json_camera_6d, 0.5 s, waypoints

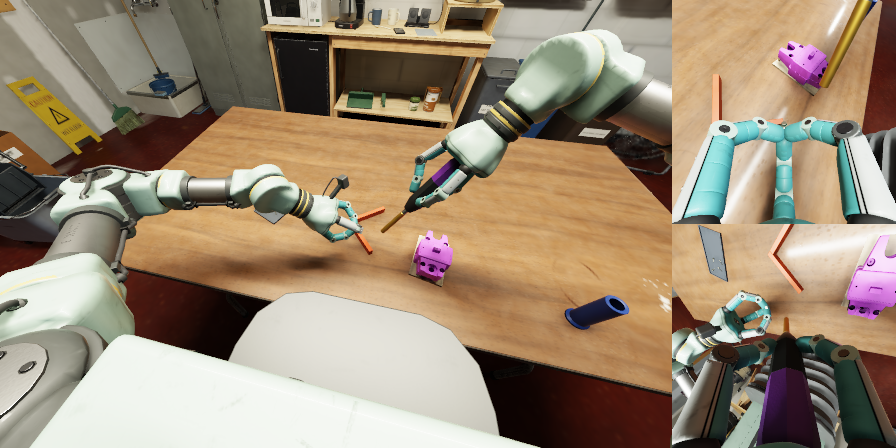R 169 -58 439, -51 57 65, 57 79 -24, 26, tips 0 -18 146, 19 13 147, -19 12 146. L 52 14 562, 78 34 53, 49 19 -85, 0, tips 0 9 131, 7 -4 131, -7 -4 131. Base. Camera 557, 0 -63 -78
{"right": {"position": [0.169, -0.058, 0.439], "rotation": [0.651, -0.245, 0.718, 0.566, 0.787, -0.244], "gripper": 0.026, "thumb": [0.000, -0.018, 0.146], "index": [0.019, 0.013, 0.147], "middle": [-0.019, 0.012, 0.146]}, "left": {"position": [0.052, 0.014, 0.562], "rotation": [0.392, -0.920, 0.021, 0.492, 0.190, -0.849], "gripper": 0.000, "thumb": [0.000, 0.009, 0.131], "index": [0.007, -0.004, 0.131], "middle": [-0.007, -0.004, 0.131]}, "base": [0.000, 0.000, 0.000]}

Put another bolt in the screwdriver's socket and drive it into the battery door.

{"right": {"position": [0.165, -0.054, 0.444], "rotation": [0.655, -0.245, 0.715, 0.567, 0.785, -0.250], "gripper": 0.011, "thumb": [0.003, 0.003, 0.134], "index": [-0.019, -0.006, 0.117], "middle": [0.016, -0.003, 0.121]}, "left": {"position": [0.093, 0.037, 0.551], "rotation": [0.455, -0.841, -0.293, 0.309, 0.457, -0.834], "gripper": 0.001, "thumb": [0.000, 0.007, 0.130], "index": [0.005, -0.002, 0.129], "middle": [-0.004, -0.003, 0.130]}, "base": [0.000, 0.000, 0.000]}
